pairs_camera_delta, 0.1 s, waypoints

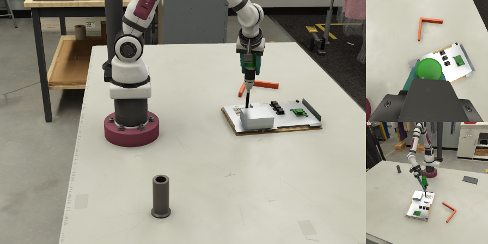R 218 -167 1549, 12 54 83, 96 15 -24, 34. Camera 1496, 2 -88 -47

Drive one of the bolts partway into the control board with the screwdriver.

position x=+1 y=+5 z=+2 rotation rx=-0.1 ry=+0.0 rz=+0.0 grip=-10
